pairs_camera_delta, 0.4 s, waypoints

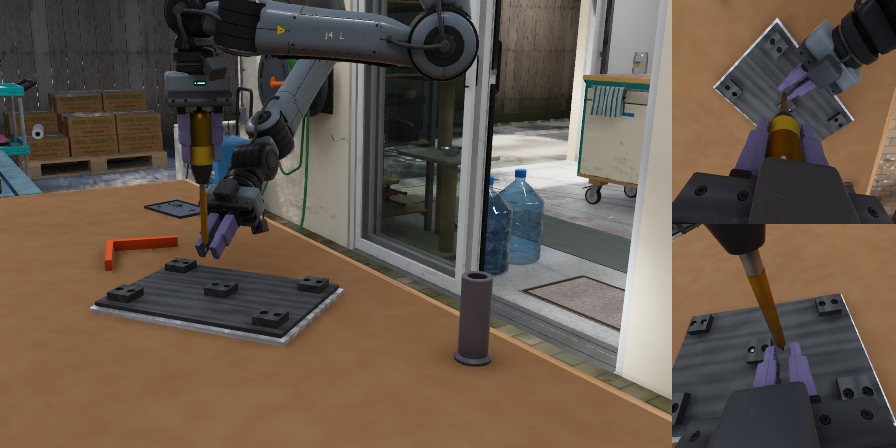R -204 37 1134, -28 71 -65, -95 -9 31, 15. L -207 -109 1080, -1 97 26, 96 -7 27, 35. Base. Camera 400, 1 -97 -26

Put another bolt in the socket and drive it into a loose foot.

R: position x=+0 y=-1 z=+2 grip=-2 | L: position x=+0 y=-1 z=+0 rotation rx=-0.1 ry=+0.1 rz=+0.1 grip=-10 | base forward=+0 left=+0 turn_left=+0.0
